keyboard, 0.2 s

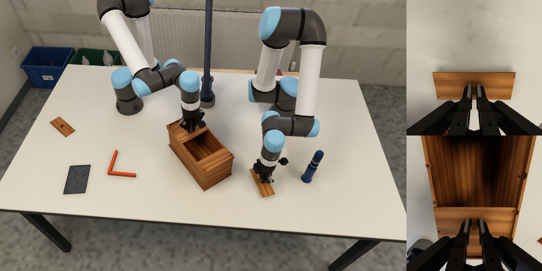R -47 1022 862, 0 100 0, -82 0 -57, 16. L 270 1154 682, 0 100 0, 30 0 -96, 7. Camera 1197, 0 78 63, 100 0 0

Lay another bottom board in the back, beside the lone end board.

R> r3 z6 L> a15 r27 w5 e4 x7
